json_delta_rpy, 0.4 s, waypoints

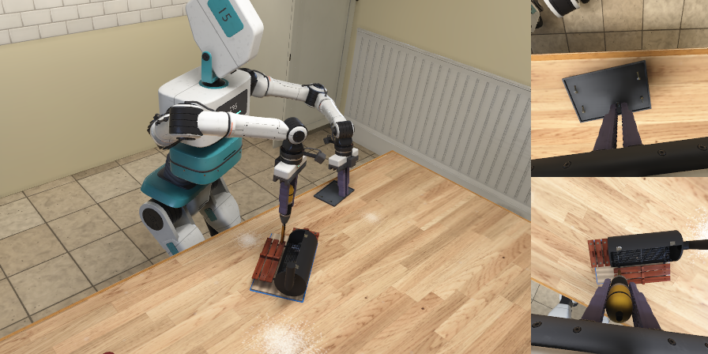R 465 -198 196, 0 0 -100, 0 -100 0, 36. L 518 223 17, 16 -4 -99, 25 97 0, 9. Base. Camera 935 -1310 1094, -37 75 -55, 88 48 6

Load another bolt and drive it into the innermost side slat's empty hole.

{"right": {"position": {"x": 0.1, "y": 0.6, "z": -2.6}, "rotation": {"roll": -0.1, "pitch": -0.1, "yaw": 0.5}, "grip": 0.20}, "left": {"position": {"x": -0.2, "y": 0.0, "z": -1.5}, "rotation": {"roll": -0.1, "pitch": 0.3, "yaw": 0.7}, "grip": 0.00}}
